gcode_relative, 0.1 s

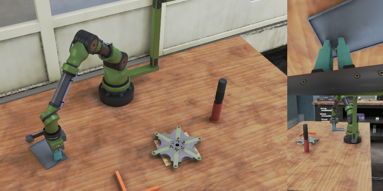R 246 -373 19, 0 0 -100, -100 -5 0, 15. Camera 1294 -541 1290, -65 35 -68, 45 89 3

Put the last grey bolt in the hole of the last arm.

G91 G1 X0.6 Y-1.2 Z-0.1 A1.8 B0.0 C0.0 S23.2
